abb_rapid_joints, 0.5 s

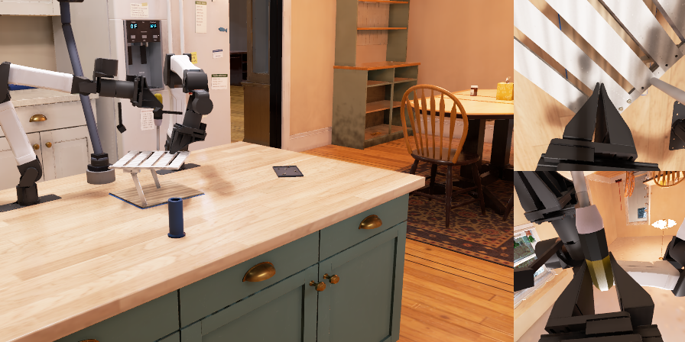R joints 65 -17 119 -5 90 0, 247 90 288, 43 89 -13, -90 43 -1, 27. L joints 24 9 94 76 73 97, 318 82 148, -9 -28 -96, -95 31 0, 3. Camera 1772 -1031 548, -67 70 -25, 72 69 0
T_ROB_R: MoveAbsJ [64.6,-16.8,119.1,-4.6,90.5,-0.5], vmax, fine, tool0;
T_ROB_R: g_MoveTo 27.5;
T_ROB_L: MoveAbsJ [24.5,8.8,93.5,75.7,73.1,96.9], vmax, fine, tool0;
T_ROB_L: g_MoveTo 2.9;

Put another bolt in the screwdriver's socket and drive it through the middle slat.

T_ROB_R: MoveAbsJ [64.6,-16.6,119.2,-4.6,90.5,-0.5], vmax, fine, tool0;
T_ROB_R: g_MoveTo 17.5;
